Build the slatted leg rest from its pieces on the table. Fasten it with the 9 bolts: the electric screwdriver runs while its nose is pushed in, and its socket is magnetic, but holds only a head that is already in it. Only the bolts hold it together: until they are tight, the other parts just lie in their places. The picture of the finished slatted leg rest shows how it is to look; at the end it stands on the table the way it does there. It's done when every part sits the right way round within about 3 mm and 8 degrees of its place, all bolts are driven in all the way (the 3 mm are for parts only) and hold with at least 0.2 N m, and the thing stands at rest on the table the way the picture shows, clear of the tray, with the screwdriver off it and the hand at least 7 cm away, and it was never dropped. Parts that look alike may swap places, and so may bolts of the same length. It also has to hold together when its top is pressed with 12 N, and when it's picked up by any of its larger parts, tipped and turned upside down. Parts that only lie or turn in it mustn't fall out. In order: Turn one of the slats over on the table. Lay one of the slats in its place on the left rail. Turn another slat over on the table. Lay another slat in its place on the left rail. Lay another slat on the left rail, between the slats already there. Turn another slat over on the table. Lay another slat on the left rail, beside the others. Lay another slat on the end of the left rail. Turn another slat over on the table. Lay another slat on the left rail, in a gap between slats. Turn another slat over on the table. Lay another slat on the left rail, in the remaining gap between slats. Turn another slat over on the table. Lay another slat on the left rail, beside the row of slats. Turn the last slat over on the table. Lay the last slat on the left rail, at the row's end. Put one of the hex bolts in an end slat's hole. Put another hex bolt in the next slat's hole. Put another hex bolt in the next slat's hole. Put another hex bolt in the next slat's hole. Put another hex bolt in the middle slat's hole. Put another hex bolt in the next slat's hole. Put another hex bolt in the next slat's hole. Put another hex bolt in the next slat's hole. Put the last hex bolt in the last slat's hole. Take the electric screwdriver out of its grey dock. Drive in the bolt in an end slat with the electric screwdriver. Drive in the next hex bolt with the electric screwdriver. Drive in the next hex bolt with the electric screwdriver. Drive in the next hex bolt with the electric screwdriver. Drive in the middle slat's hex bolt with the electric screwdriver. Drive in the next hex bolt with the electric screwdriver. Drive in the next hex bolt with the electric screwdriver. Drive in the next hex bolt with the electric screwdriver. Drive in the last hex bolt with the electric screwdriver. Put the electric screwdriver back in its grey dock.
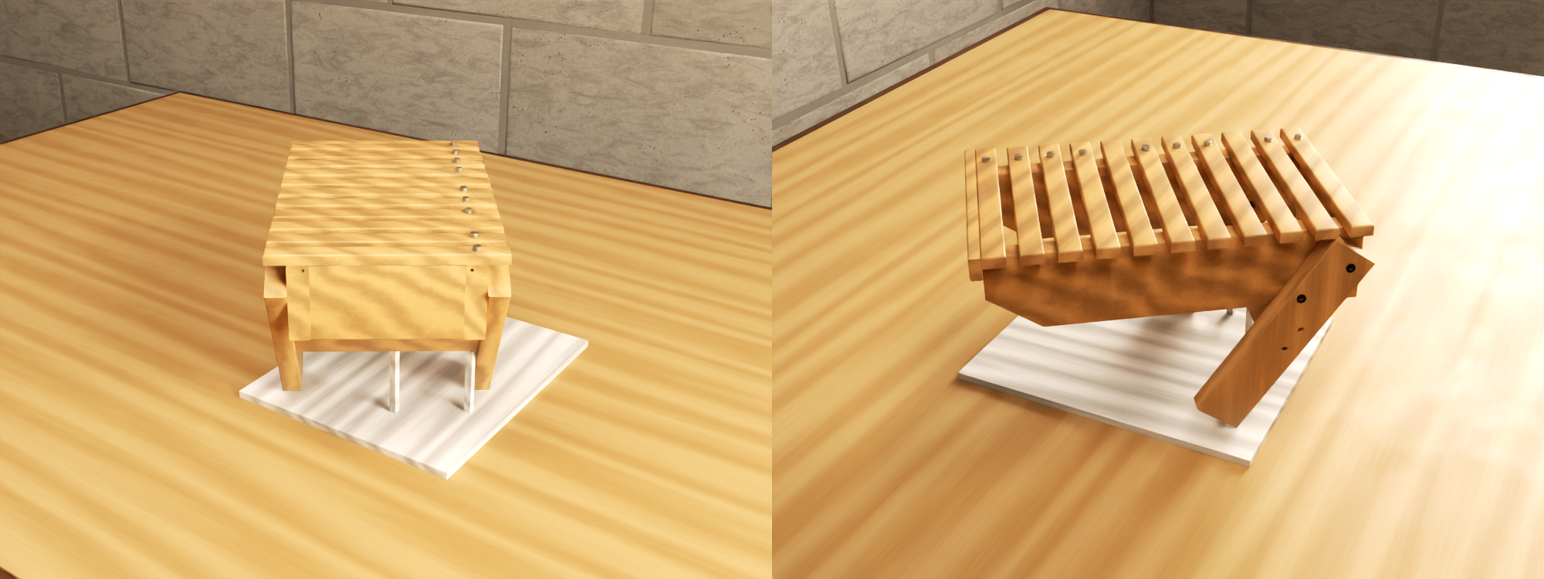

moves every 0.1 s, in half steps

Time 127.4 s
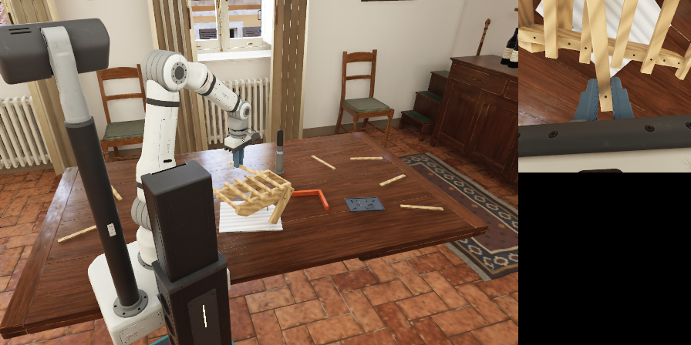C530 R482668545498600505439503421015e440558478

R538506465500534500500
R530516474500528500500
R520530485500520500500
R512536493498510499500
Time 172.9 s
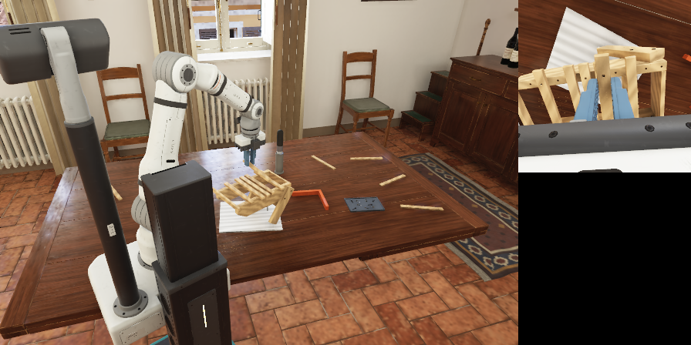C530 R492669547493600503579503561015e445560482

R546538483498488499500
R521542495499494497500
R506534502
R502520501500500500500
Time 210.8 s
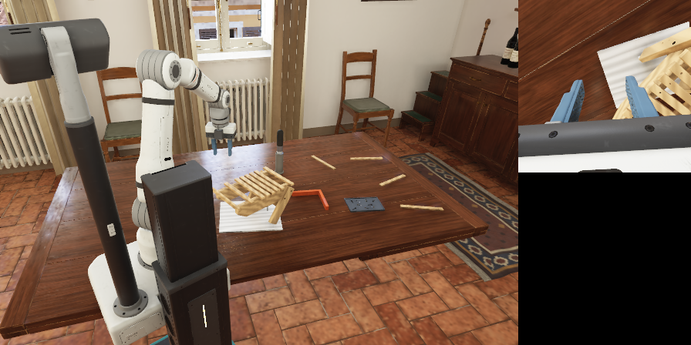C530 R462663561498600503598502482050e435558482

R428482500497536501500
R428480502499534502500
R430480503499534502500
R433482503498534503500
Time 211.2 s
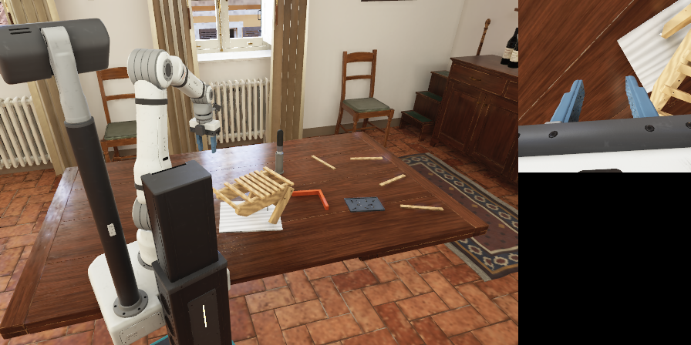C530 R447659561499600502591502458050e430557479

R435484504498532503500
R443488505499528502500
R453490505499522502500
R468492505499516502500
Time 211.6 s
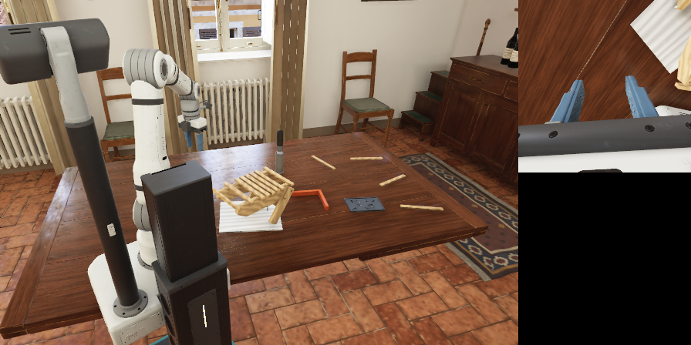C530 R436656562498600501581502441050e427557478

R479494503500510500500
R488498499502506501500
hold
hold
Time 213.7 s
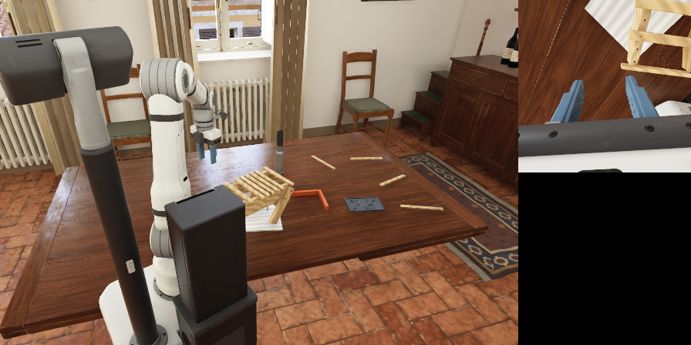C530 R454656532497600502579503438050e448556447

B447499503
R497500501498498499500 B451499503
B457499502
R501502503500500500500 B465499502
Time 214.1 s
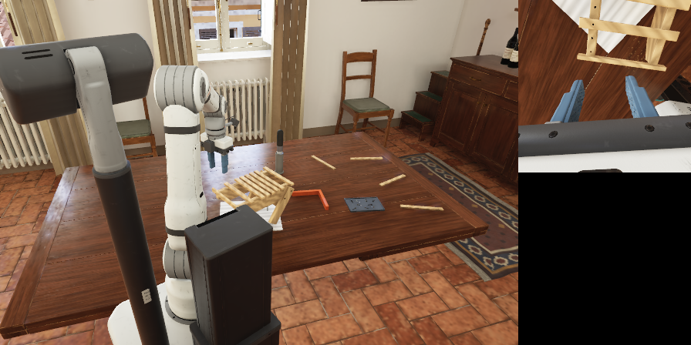C530 R466656515498600502580503439050e460557431

B473499501
R501502503 B482499500
R503500502
R504500501500502500500 B498499496
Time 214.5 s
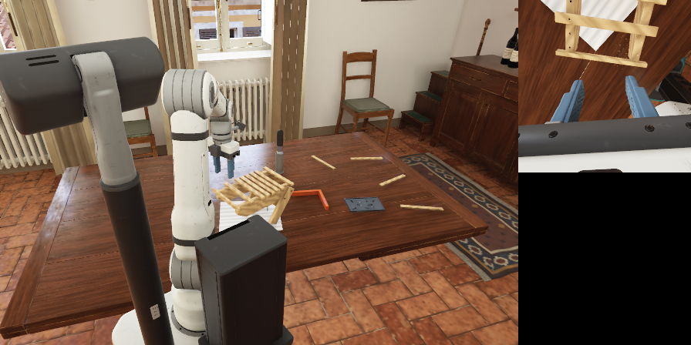C530 R470656509498600502580503439050e464557424

R506500502 B500499491
R516498498500504500500 B500499483
R524498500500506500500 B500499472
R532502500500508500500 B501499463
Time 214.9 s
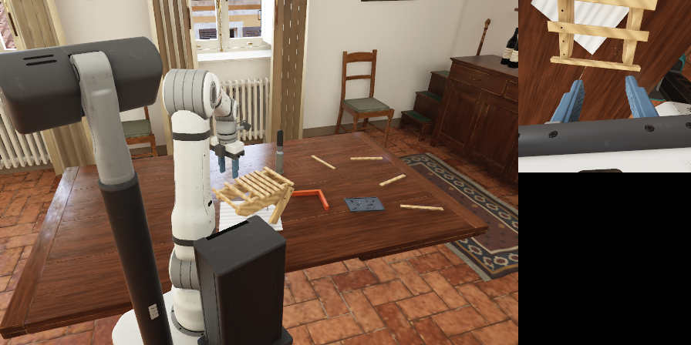C530 R476656508498600502576503435050e466557424

R534502499500508500500 B501499455
R534500496500508500500 B500499447
R532498495500508500500 B500498439
R532500495500508500500 B501498432
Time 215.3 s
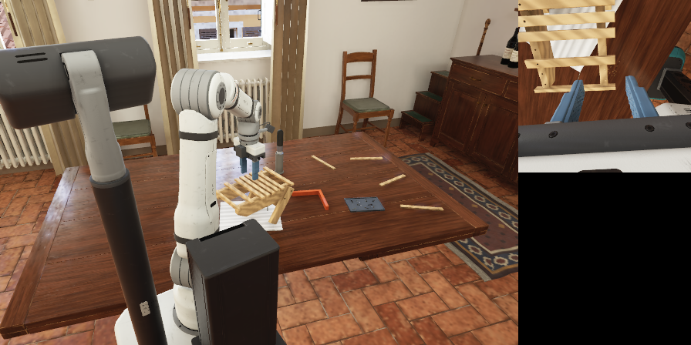C530 R495656506498600502565503424050e471557425

R529502496498506499500 B501498424
R530500491500506500500 B500498416
R528498490500508500500 B500497409
R528500490500508500500 B500496404
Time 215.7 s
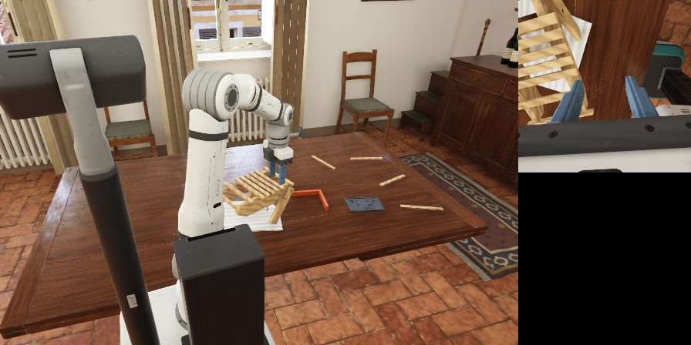C530 R519656498498600503547503412050e477557424

R527500492500506500500 B500496399
R524500490500506500500 B499496392
R520498485501506498500 B500495387
R521502487 B501493383
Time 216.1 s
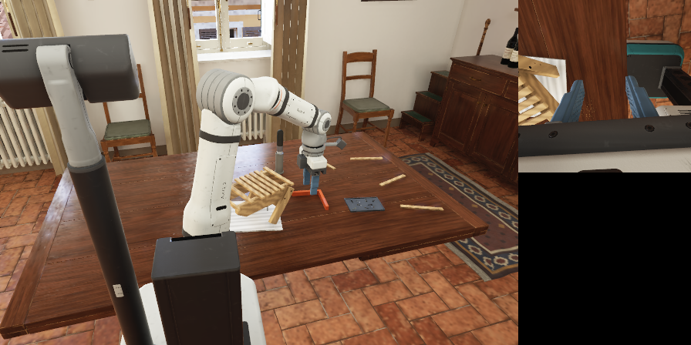C530 R545655482499600503522504403050e486557422

R518504495497504501500 B498496383
R502496487 B497495379
R507496490501502498500 B503489385
R516508508 B502492388
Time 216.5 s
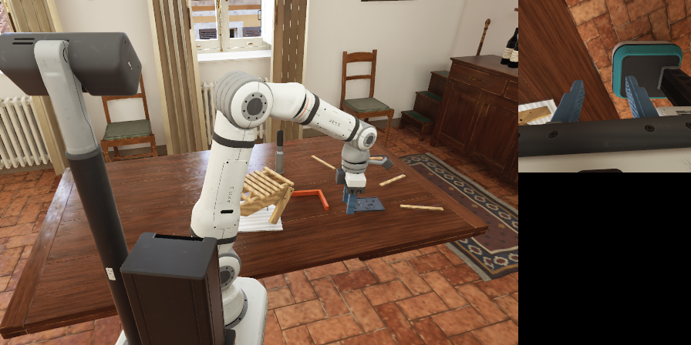C530 R571656457500600503493503400050e495557417

R489498509500498500500 B499497393
R477490506501496498500 B503491396
R511510519499496502500 B502491400
R499504516500496500500 B499496403
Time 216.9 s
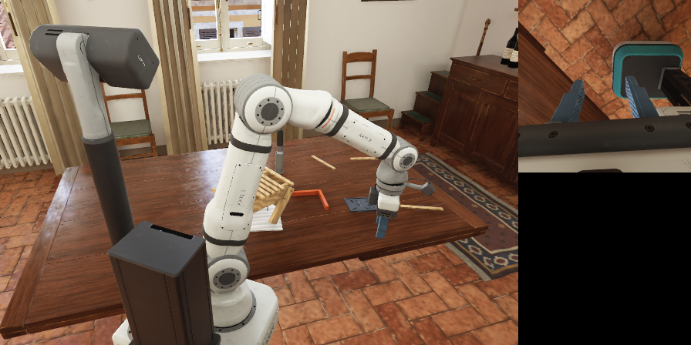C530 R584657431499600502469502405050e500557410

R479488505 B501493402
R504502508500498500500 B502490402
B500494403
B501492402
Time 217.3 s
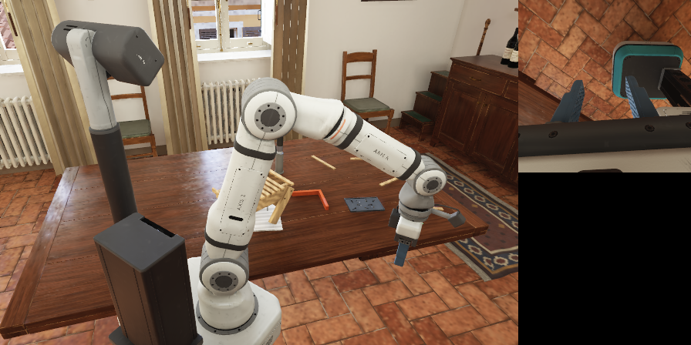C530 R587656405501600502449503414050e502557403

R501498506500498500500 B505488416
R518512524501494503500 B502493429
R486494539501492498500 B500494429
R493494529501494498500 B500491433
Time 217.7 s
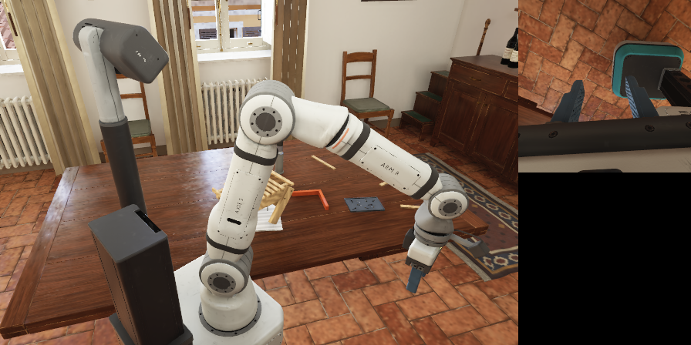C530 R589655387503600503436504423050e506557398

R513508513499496502500 B498492434
R500500510 B496492436
R493494510500498500500 B498490443
R509504511502496501500 B498489449
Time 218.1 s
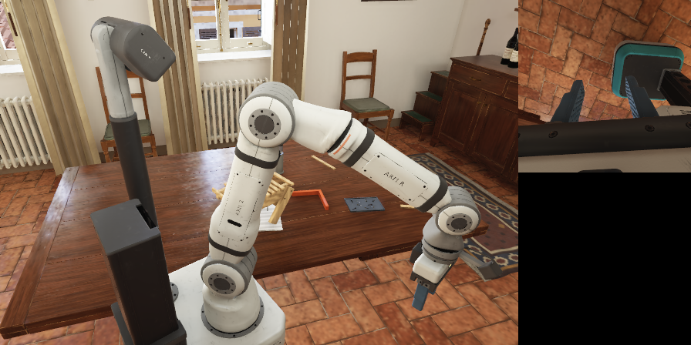C530 R589656374502600502427503431050e507557395

R508502517500494500500 B497490457
R499496526498494499500 B497490465
R504500527500494500500 B496489472
R509502526500492500500 B496489480
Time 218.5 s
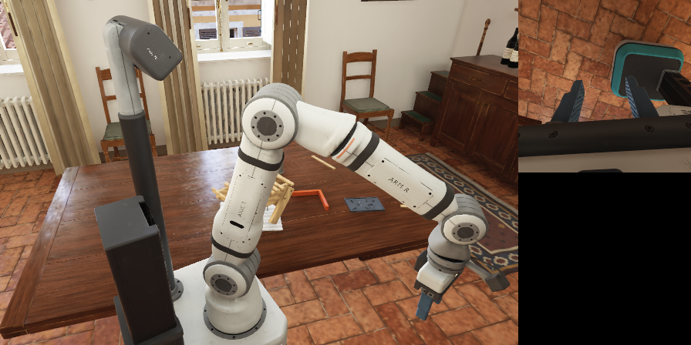C530 R589656370502600502425503433050e507557394

R505500528500492500500 B497489486
R504498527500494500500 B501489490
R507502522502496501500 B506489494
R505500518500496500500 B511489500
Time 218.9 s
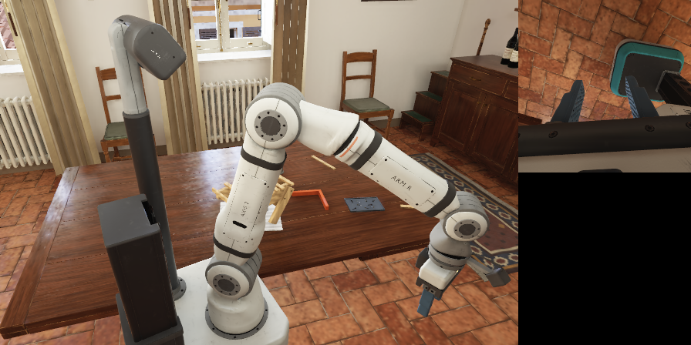C530 R591656372502600502426503432050e509557394

R504500519500494500500 B516489506
R505500525500494500500 B520490513
R505500525500494500500 B524490517
R503500521500496500500 B529491519
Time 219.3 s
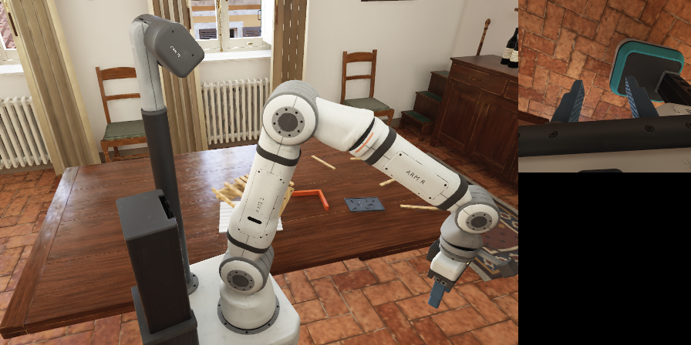C530 R599656378502600502428503431050e517557399

R502500516500496500500 B533492520
R502500511 B537492521
R500500507 B540493522
R501500506 B543494523
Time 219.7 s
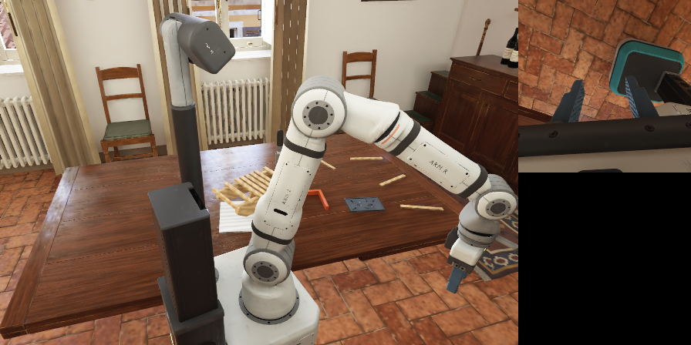C530 R614656388502600502429503430050e531557406

R501500506 B547495524
R500500507500498500500 B550495525
R499500509 B552497526
R497500508 B553498527
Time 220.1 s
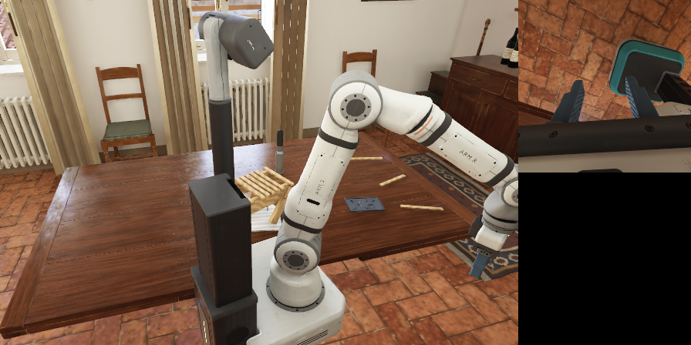C530 R633656399502600502430503429050e550557416

R500500507 B555499527
R499500504 B557500526
R498500503 B557501525
B558501524
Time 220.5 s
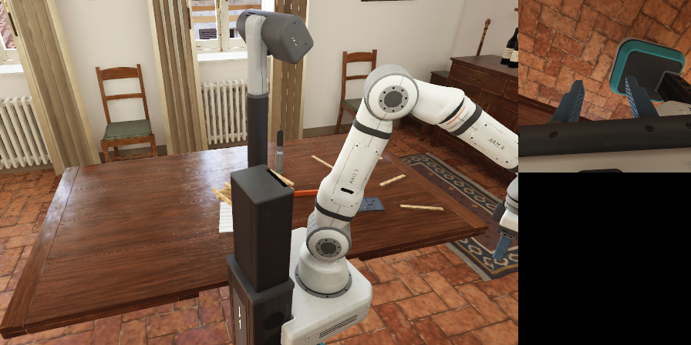C530 R655656413502600502431502427050e571557428

R496500499 B558502521
R498502499 B557503520
R497500498500502500500 B556504518
R496498495 B556504515
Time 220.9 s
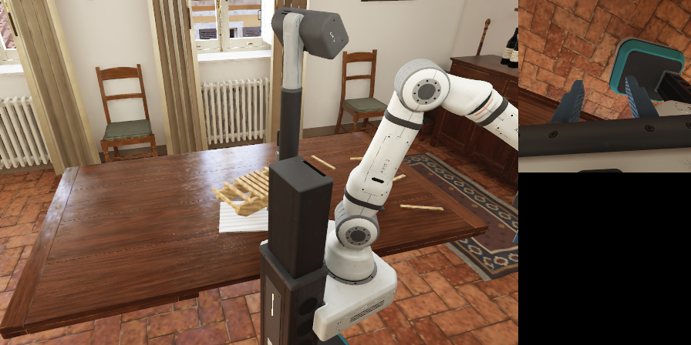C530 R676656427502600502433503426050e592556440

R497500493500502500500 B554504511
R498500492502504501500 B552504509
R495498489 B549505506
R497500491500502500500 B546505502
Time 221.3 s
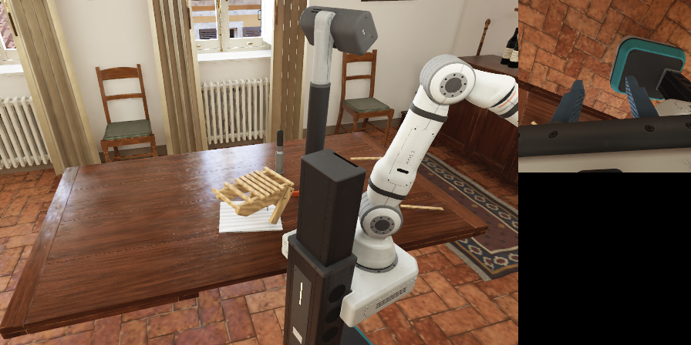C530 R695656439501600503433503426050e611556451

R498500492498502499500 B543505499
R499500487500504500500 B540505496
R499500487500504500500 B536504493
R498500489 B532504491
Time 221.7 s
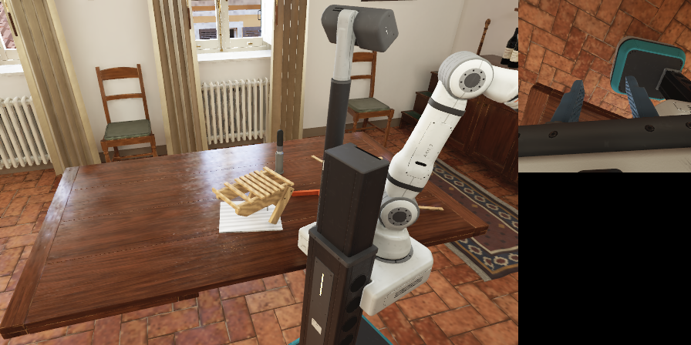C530 R710656448501600502433503426050e626556460

R495498489500502500500 B528504490
R497498493 B524504490
R499500494 B520504489
R499500497 B515504490
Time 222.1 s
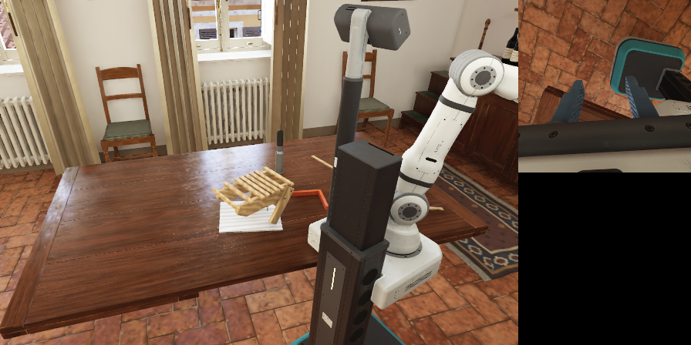C530 R718656452501600502433503426050e634556465

B511504490
hold
B503504492
R499498504 B502504500
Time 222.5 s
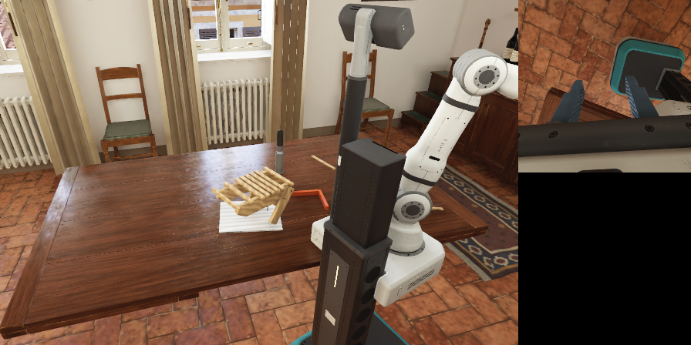C530 R720656453501600502432503427050e637556466

R503500517500496500500 B503503510
R504500529500492500500 B504503523
R502500540500490500500 B505504537
R499500548500488500500 B506504550
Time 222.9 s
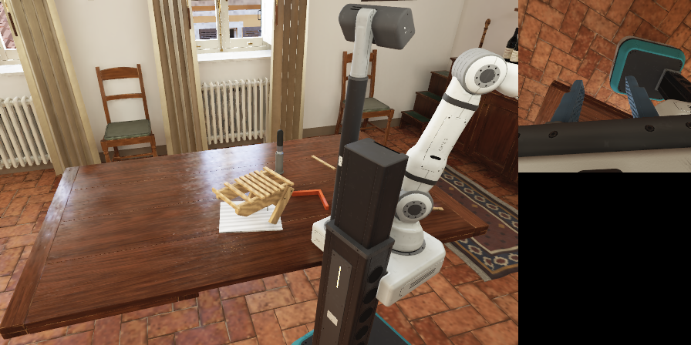C530 R722656463501600502438503421050e638556469

R498500549500488500500 B507504560
R497500544501490498500 B508504568
R497500537501492498500 B509505576
R495500533500492500500 B510506583
